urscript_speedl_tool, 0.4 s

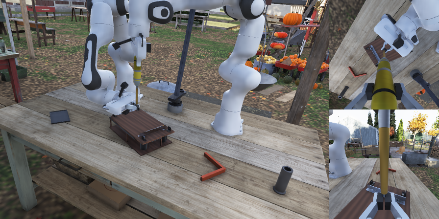R -103 465 980, 89 0 -45, -45 0 -89, 3. L -98 247 978, -1 100 -1, -25 1 97, 33. Camera 648, 3 43 90, 100 -8 0

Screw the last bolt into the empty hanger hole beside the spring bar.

speedl(in_tool([0.007, -0.001, -0.003, 0.00, -0.01, 0.01]), a=5) # right
rq_move(238) # right
speedl(in_tool([0.000, 0.000, 0.000, 0.00, 0.00, 0.00]), a=5) # left
rq_move(255) # left
